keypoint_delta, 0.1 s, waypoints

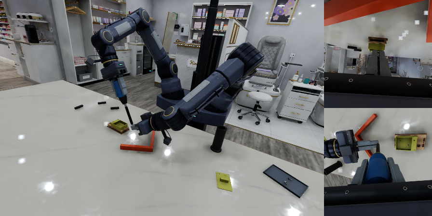R -156 240 622, 36 90 -25, -74 44 51, 37. L -91 377 577, -71 52 48, -56 0 -83, 2. Base. Camera 1192, 3 43 90, 100 -8 0

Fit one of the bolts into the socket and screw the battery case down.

R503505499472517519527484482 L499499500498499497503498505 B500500500
